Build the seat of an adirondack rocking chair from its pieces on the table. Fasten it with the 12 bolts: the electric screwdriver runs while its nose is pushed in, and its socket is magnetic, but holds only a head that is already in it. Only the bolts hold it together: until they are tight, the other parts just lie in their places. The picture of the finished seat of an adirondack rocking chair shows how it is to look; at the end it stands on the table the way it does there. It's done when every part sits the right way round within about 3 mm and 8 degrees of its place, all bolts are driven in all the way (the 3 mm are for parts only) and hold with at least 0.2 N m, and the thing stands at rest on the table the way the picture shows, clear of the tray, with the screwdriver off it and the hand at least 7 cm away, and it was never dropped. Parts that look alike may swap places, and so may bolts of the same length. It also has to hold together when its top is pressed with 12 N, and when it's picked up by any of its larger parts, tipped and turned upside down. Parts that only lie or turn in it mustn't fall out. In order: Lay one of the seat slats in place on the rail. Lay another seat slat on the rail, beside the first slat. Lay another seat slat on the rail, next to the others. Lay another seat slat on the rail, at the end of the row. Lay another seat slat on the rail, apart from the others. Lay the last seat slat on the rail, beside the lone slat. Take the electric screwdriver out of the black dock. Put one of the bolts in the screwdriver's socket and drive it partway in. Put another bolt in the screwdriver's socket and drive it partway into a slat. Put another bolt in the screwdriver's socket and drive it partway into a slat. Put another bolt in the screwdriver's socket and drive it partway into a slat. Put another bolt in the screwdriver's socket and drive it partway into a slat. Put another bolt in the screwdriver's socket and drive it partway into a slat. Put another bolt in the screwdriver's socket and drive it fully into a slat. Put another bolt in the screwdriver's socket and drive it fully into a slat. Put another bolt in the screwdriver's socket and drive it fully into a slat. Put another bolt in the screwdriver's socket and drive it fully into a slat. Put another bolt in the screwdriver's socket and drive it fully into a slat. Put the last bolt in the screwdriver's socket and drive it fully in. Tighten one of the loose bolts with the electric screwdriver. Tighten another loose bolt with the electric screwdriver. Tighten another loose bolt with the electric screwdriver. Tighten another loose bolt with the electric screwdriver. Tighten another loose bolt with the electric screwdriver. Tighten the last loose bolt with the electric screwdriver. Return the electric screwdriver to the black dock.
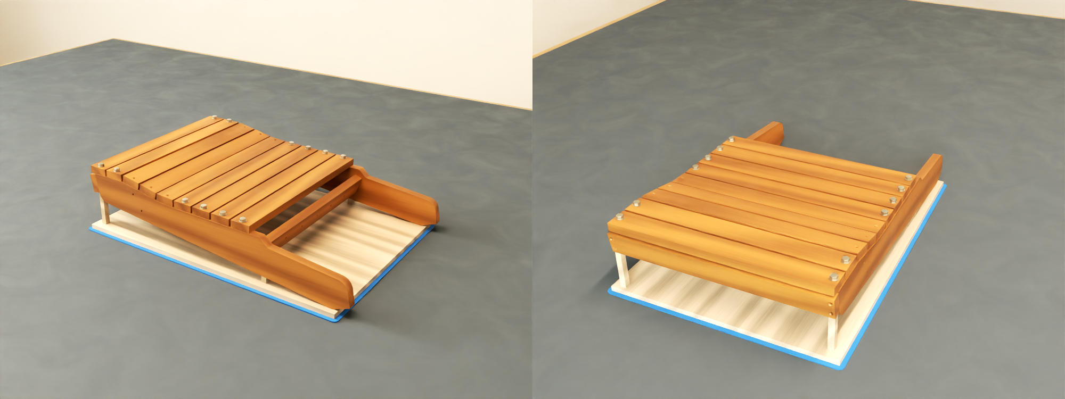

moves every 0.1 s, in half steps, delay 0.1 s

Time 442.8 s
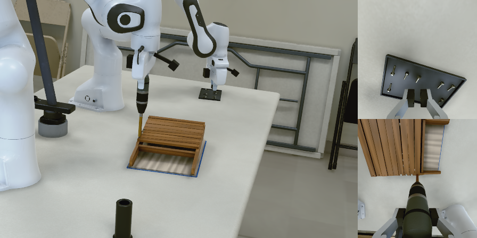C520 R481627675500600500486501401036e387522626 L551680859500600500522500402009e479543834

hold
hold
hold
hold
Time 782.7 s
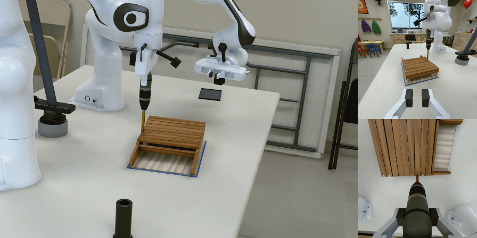C520 R483628687501600500486501401036e394522629 L541638761457506410410499543014e489542820

R498506500
hold
R500506500
R500506500
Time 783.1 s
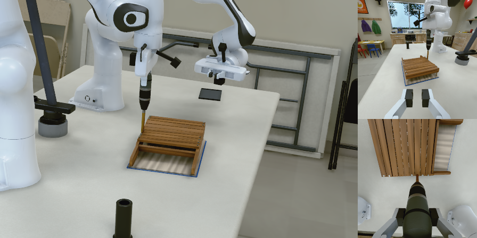C520 R483628687501600500487501401036e394522629 L541638761457506410410499543014e489542820

hold
hold
hold
R498506498
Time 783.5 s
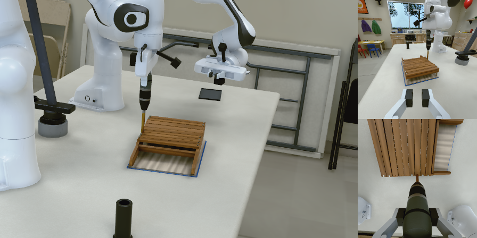C520 R483628687500600500486501401036e394522629 L541638761457506410410499543014e489542820

hold
hold
R500506500
hold
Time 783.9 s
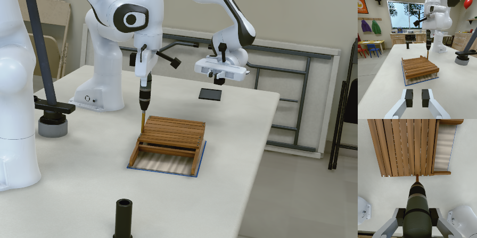C520 R483628687501600501486501401036e394522629 L541638761457506410410499543014e489542820

hold
R498506500
hold
R500506500
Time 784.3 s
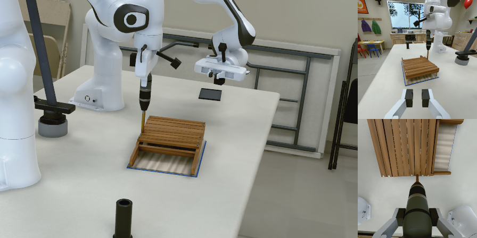C520 R483628687501600501486501401036e394522629 L541638761457506410410499543014e489542820

hold
hold
hold
hold
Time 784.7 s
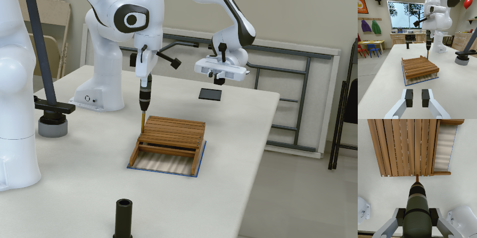C520 R483628687500600501487501401036e394522629 L541638761457506410410499543014e489542820

hold
hold
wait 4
R500500500
R500496500
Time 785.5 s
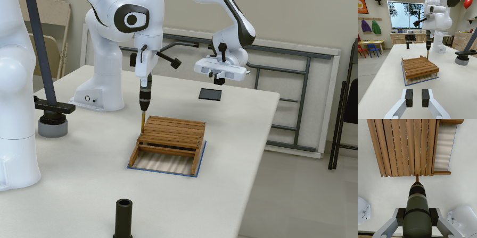C520 R483628687500600501487501401036e395522629 L541638761457506410410499543014e489542820

R500500500
R498508500
hold
hold
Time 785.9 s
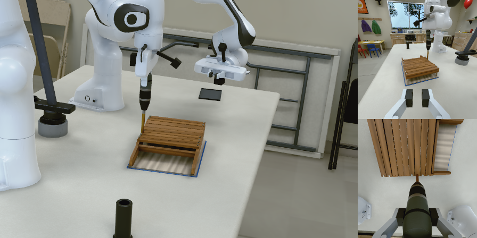C520 R483628687500600501486501401036e394522629 L541638761457506410410499543014e489542820

R500500500
R500496500
hold
hold
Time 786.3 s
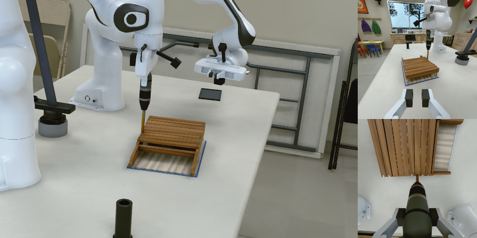C520 R483628687500600501487501401036e394522629 L541638761457506410410499543014e489542820

hold
hold
hold
hold
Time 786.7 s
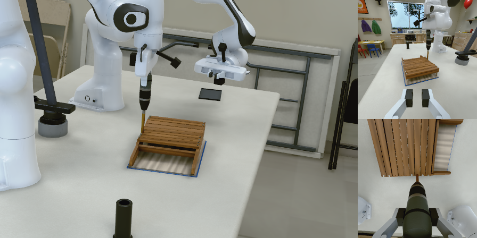C520 R483628687501600501486501401036e394522629 L541638761457506410410499543014e489542820

R500498500
R500490500
R498480500
R498474492
R499478482
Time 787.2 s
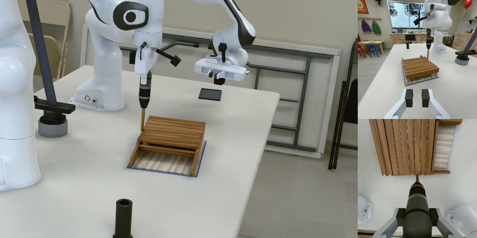C520 R483626687501600501486501401036e393522629 L541638761457506410410499543014e489542820

R499488476
R497494478
R497500484
R502502492
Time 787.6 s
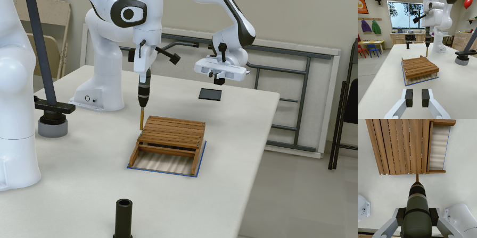C520 R482624682501600501487501401036e388522628 L541638761457506410410499543014e489542820

R502502496
hold
hold
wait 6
R500502500
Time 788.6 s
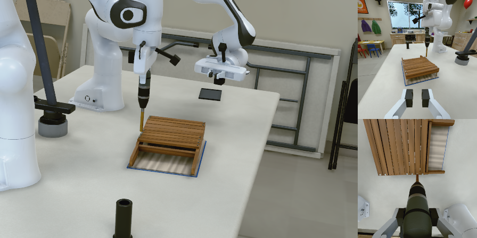C520 R482624681501600501486501401036e388522628 L541638761457506410410499543014e489542820

R500506500
R500506498
R500504500
R500502500
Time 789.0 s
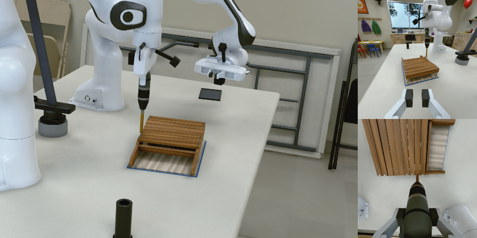C520 R482626681501600501486501401036e389522628 L541638761457506410410499543014e489542820

R500502500
R500502500
R498502500
hold
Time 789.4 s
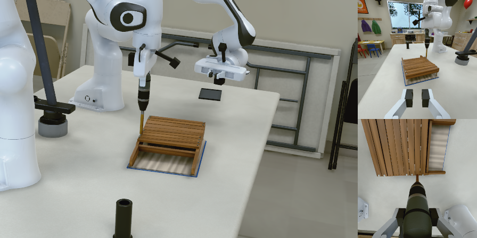C520 R482627681501600501486501401036e389522628 L541638761457506410410499543014e489542820

R500500500
hold
hold
hold
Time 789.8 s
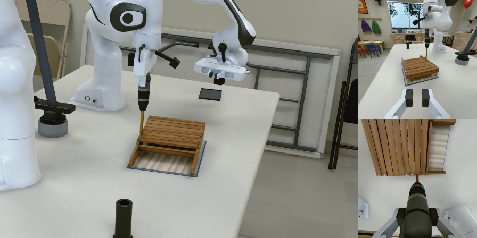C520 R482627681501600501486501401036e389522628 L541638761457506410410499543014e489542820

hold
hold
R500502498
hold
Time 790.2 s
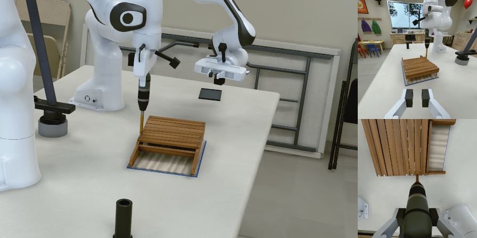C520 R482627681501600501486501401036e389522628 L541638761457506410410499543014e489542820

R500500498
R500500498
hold
hold
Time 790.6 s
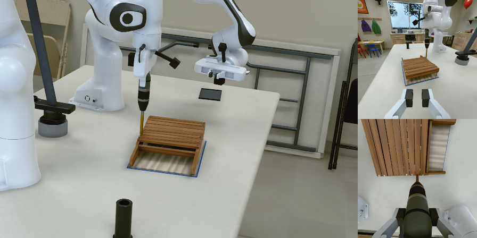C520 R482627681501600501486502401036e389522628 L541638761457506410410499543014e489542820

R500502502
R498502502
R498504502
R500506500
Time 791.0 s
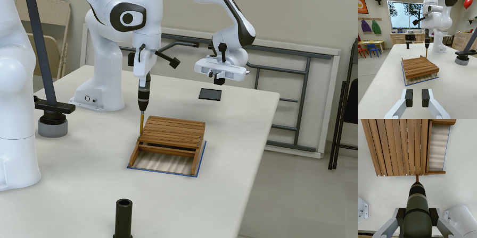C520 R482627681501600501486501401036e389522628 L541638761457506410410499543014e489542820

R500508500
hold
R500506500
hold
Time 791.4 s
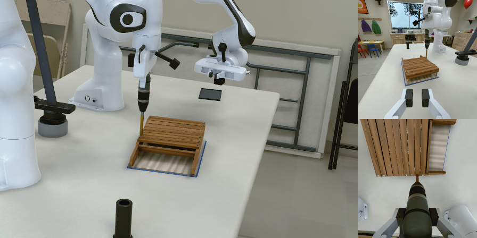C520 R482627681501600501486501401036e390522628 L541638761457506410410499543014e489542820

hold
hold
hold
hold
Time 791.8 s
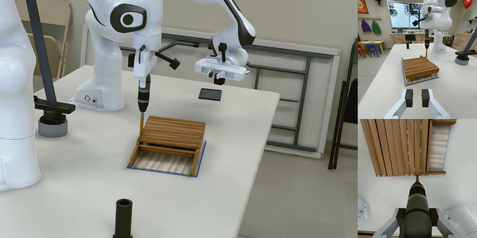C520 R482627681501600501486501401036e390522628 L541638761457506410410499543014e489542820

hold
hold
hold
R500504500
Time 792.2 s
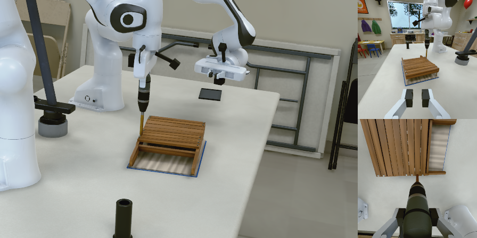C520 R482627681501600501486501401036e390522628 L541638761457506410410499543014e489542820

R500506500
hold
hold
hold
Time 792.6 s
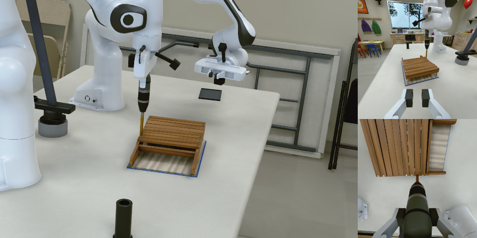C520 R482628681500600501486501401036e390522628 L541638761457506410410499543014e489542820

hold
hold
R500506500
hold
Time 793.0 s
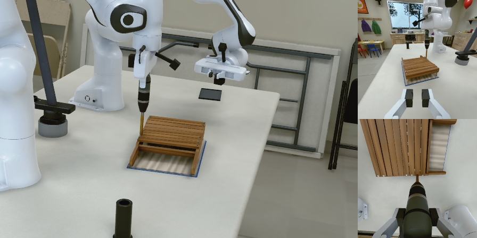C520 R482628681500600501486501401036e390522628 L541638761457506410410499543014e489542820

hold
hold
hold
hold
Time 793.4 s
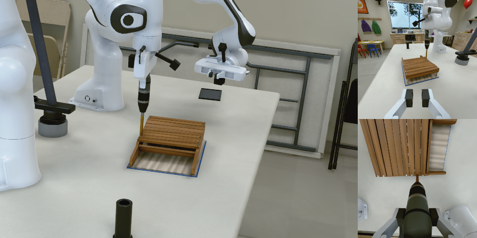C520 R482628681500600501486501401036e391522628 L541638761457506410410499543014e489542820

hold
R498506500
hold
hold
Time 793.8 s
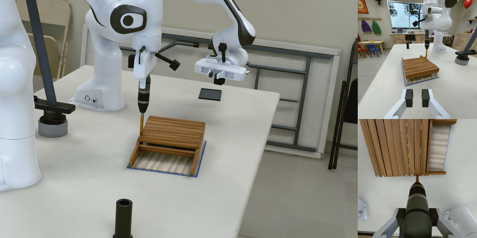C520 R482628681501600501486501401036e391522628 L541638761457506410410499543014e489542820

R500504500
hold
hold
R502506500
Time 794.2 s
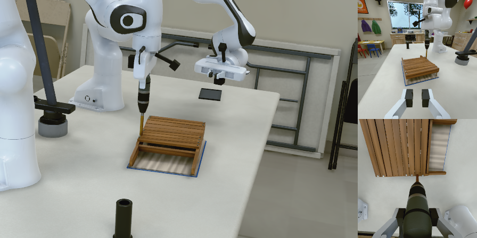C520 R482628681501600501486501401036e391522628 L541638761457506410410499543014e489542820

hold
hold
hold
hold
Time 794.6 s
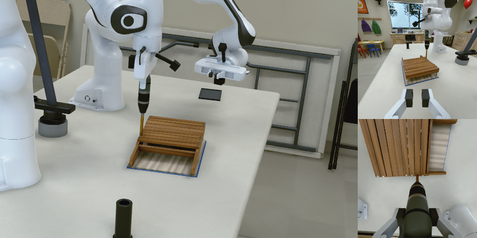C520 R482629681500600501486501401036e391522628 L541638761457506410410499543014e489542820

R500506500
hold
hold
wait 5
R500500500
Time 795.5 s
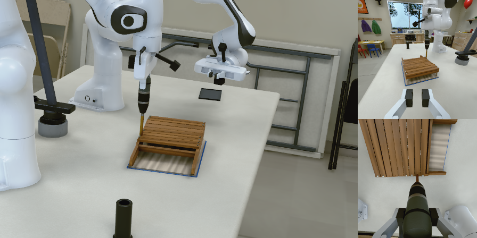C520 R482629681500600501487501401036e391522628 L541638761457506410410499543014e489542820

R500496500
R500500500
R498508500
R500510500
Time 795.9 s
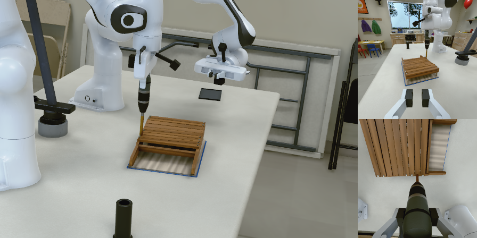C520 R482628681500600501486501401036e391522628 L541638761457506410410499543014e489542820

R500506500
R500500500
R500496500
R500496500
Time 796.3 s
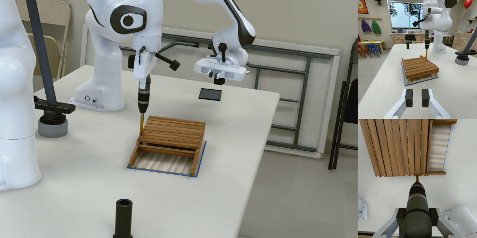C520 R482628681501600501487501401036e391522628 L541638761457506410410499543014e489542820

hold
hold
hold
hold
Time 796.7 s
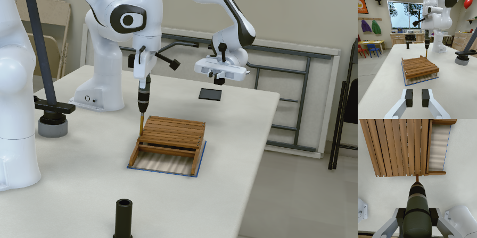C520 R482628681501600501486501401036e390522628 L541638761457506410410499543014e489542820

hold
R500498500
R500492500
R500482500
R500474492
R499476482
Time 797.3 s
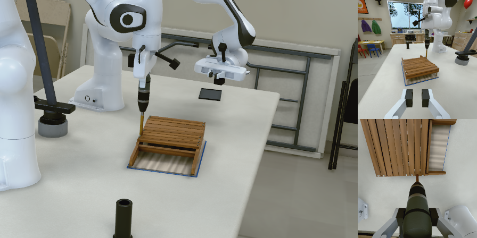C520 R482627681501600501486501401036e389522628 L541638761457506410410499543014e489542820

R499486476
R497494478
R497500484
R499502490
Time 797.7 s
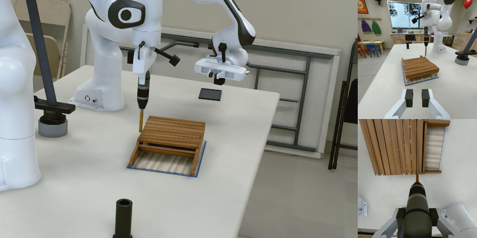C520 R482624677501600501486501401036e385522626 L541638761457506410410499543014e489542820

hold
hold
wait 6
R500500500
R500504500
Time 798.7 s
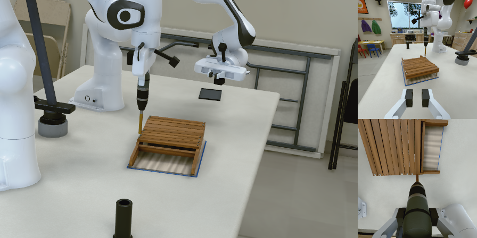C520 R482624675501600501486501401036e385522626 L541638761457506410410499543014e489542820

R498506500
R498506500
R500504500
R500504500
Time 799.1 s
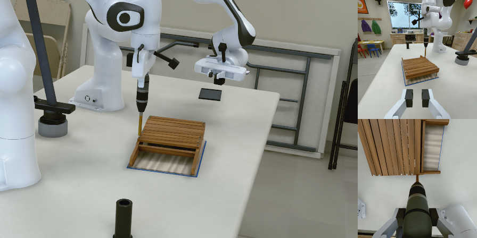C520 R481626675501600501486501401036e386522627 L541638761457506410410499543014e489542820

R500504500
hold
hold
hold
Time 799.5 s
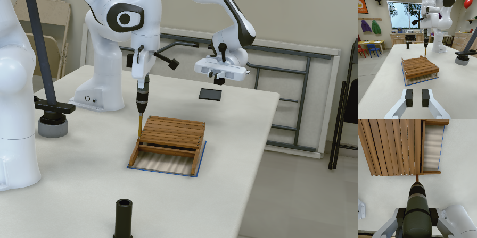C520 R481626675501600501486501401036e386522627 L541638761457506410410499543014e489542820

hold
hold
hold
hold
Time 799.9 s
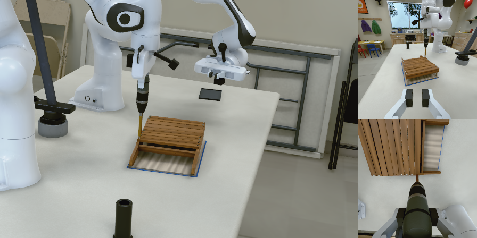C520 R481626675501600501486501401036e386522627 L541638761457506410410499543014e489542820

hold
R500502498
hold
R500504498
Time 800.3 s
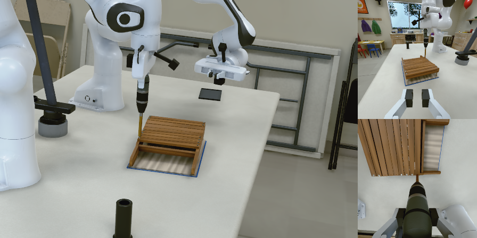C520 R482626675501600501486501401036e386522627 L541638761457506410410499543014e489542820

R500504498
hold
R500502500
R500502502
